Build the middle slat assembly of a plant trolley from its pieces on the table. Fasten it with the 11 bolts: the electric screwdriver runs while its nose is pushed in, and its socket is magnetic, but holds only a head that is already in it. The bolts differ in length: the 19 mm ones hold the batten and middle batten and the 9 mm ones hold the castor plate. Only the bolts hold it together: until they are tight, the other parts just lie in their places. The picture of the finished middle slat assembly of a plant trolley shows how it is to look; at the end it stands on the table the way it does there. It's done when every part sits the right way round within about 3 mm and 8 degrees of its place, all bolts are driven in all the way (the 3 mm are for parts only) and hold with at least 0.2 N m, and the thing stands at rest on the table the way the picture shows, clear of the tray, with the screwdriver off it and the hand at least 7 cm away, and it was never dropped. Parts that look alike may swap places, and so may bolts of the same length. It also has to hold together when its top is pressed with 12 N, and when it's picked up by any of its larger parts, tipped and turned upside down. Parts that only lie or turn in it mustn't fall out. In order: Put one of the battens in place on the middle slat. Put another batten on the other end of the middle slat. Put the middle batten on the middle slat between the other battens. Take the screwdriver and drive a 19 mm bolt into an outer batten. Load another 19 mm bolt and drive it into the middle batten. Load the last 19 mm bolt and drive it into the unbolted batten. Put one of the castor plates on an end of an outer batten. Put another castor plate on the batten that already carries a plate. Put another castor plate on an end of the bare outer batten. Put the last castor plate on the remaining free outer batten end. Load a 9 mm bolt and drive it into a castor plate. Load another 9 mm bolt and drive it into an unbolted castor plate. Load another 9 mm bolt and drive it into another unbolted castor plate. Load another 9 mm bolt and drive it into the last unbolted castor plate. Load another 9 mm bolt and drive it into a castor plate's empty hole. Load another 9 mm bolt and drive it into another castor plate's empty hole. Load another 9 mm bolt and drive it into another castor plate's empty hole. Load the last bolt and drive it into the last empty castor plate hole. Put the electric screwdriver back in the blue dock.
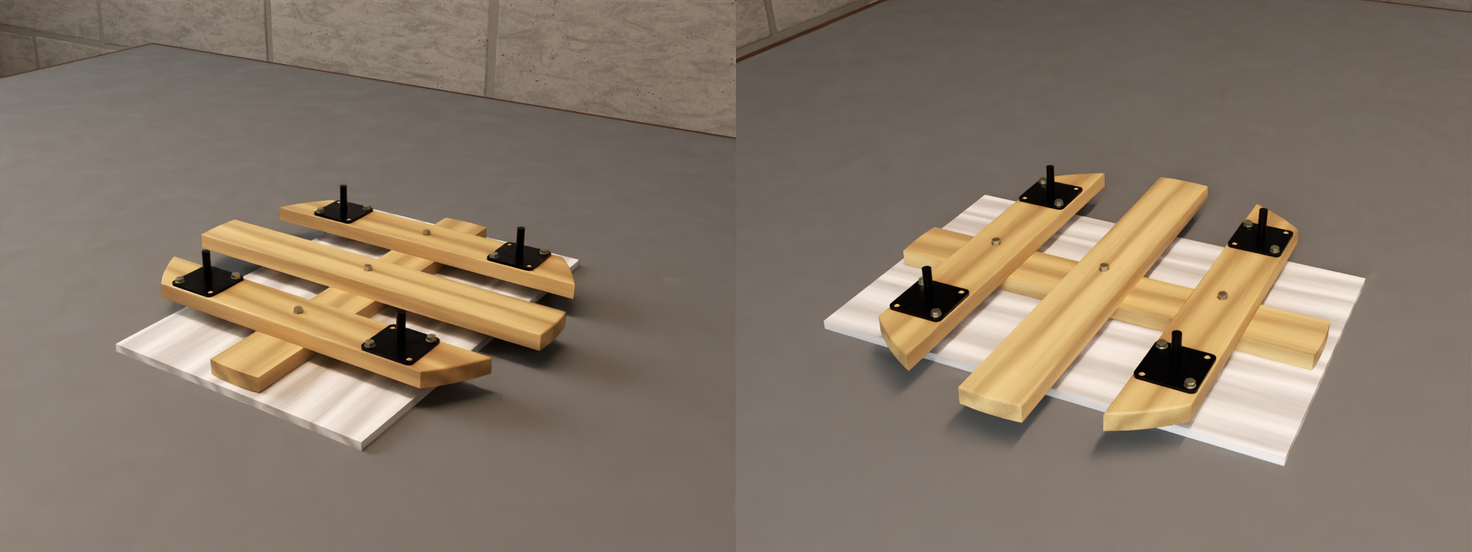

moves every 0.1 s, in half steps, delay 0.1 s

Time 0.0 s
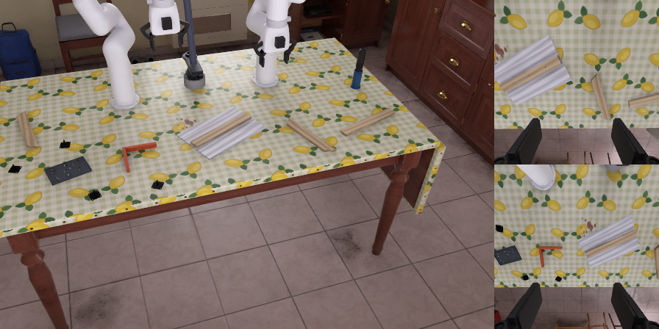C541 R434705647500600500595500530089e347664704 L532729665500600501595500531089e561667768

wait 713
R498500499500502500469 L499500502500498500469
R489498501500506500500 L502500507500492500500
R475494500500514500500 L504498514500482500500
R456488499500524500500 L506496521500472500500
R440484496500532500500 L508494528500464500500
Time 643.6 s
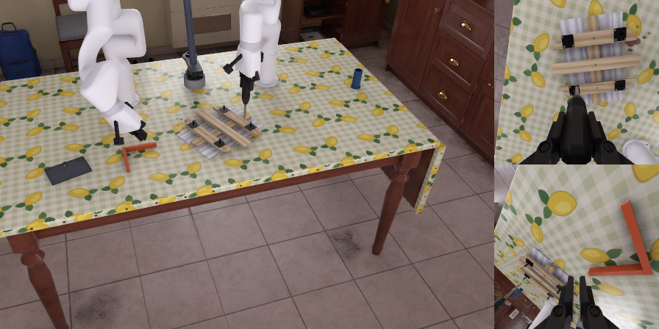C541 R409773606548586518413545518008e375663684 L507747650496600496441501581031e528660754

R466508487480466498500 L503532503
R463510491482466498500 L498516499
R466508489482464498500 L496510501
R468504490482464498500 L497504501
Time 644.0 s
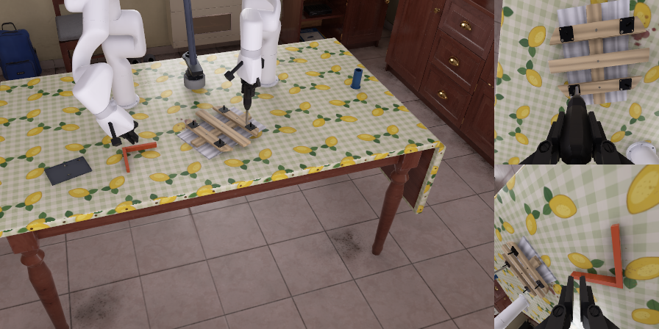C541 R402775604545588518412547490008e375663682 L508752650496600496441501581031e528660753

R464504487482466498500
R466504487484466499500
R465506491484466499500
R468506490484464499500
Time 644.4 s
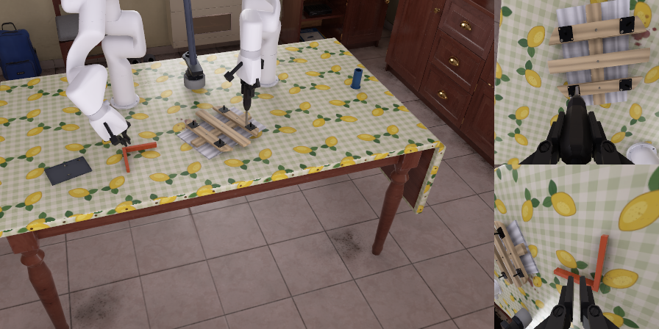C541 R394776601541589518419545462008e374664680 L507752651496600496441501581031e528660753

R466506487484464499500
R468506488484464499500
R466506487484466499500
R467506485484464499500
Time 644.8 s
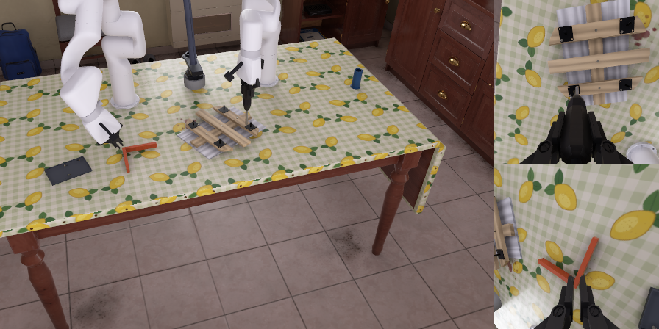C541 R388777599538591517430540441008e373664679 L507752651496600496441501581031e528660753

R471506487485464500500
R468506488485464500500
R464508489485464500500
R460508488485462500500
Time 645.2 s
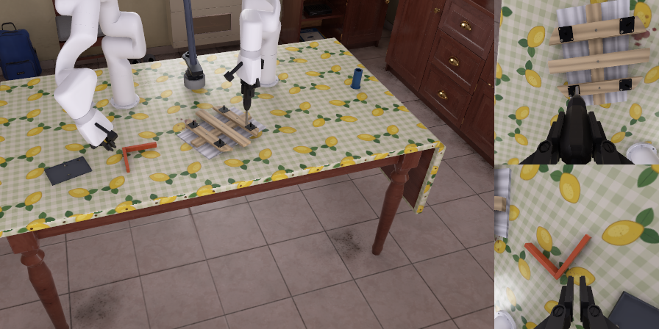C541 R380779596534593516451532419008e372665676 L507752651496600496441501581031e528660753

R461506484485462500500
R463506484487464500500
R462508486487464500500
R466506487488462498500
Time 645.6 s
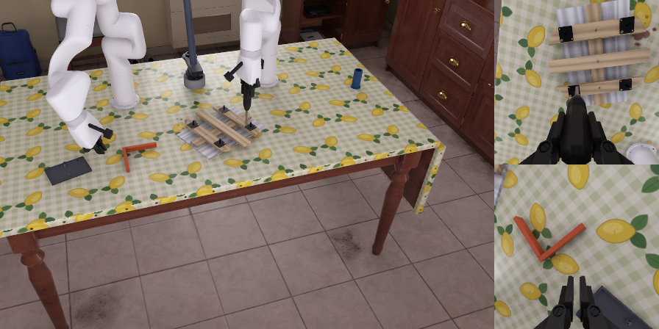C541 R372780593530594516475524406008e370667673 L507752651496600496441501581031e528660753

R466508489488462498500
R464510489489462501500
R464508487489462501500
R466506487490462499500
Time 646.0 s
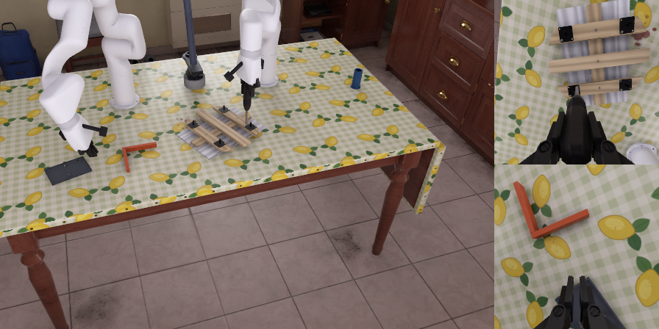C541 R366782591526595516498517401008e369668671 L507752651496600496441501581031e528660753

R466504487488462498500
R468504488489462501500
R470508489489462501500
R470506489492464500500
